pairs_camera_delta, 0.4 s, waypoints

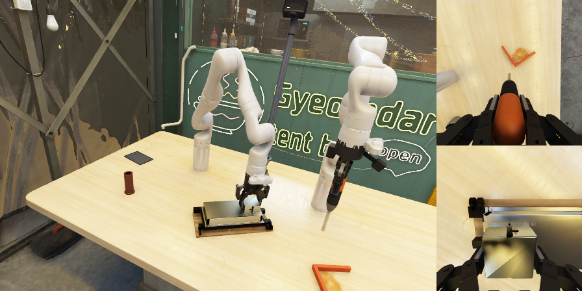R 132 237 1034, -8 91 41, -98 1 -21, 66. L 365 118 763, -7 90 42, -56 31 -76, 35. Camera 1484, 8 -91 -42

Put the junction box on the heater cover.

R: position x=+0 y=+4 z=+2 grip=+18 | L: position x=+0 y=-1 z=+0 grip=-9
